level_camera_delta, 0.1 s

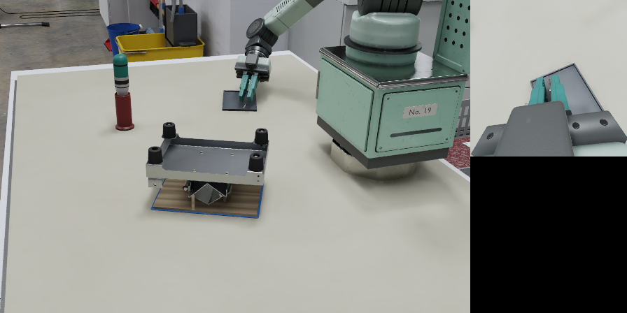R 41 559 1491, -22 58 -79, -97 0 26, 12. Camera 591, 1 45 89, 100 -2 0

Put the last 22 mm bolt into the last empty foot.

R500504500500500500500
